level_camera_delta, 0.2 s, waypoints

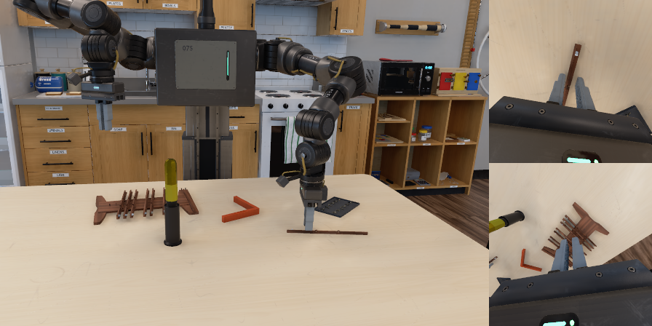R -384 217 1131, 1 100 -1, -93 1 37, 8. L 191 477 1076, 0 100 1, 2 -1 100, 20. Base. Camera 503, 1 27 96, 100 -2 0

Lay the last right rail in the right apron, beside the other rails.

R501500499500499500501 L500509499499501500500 B500500501
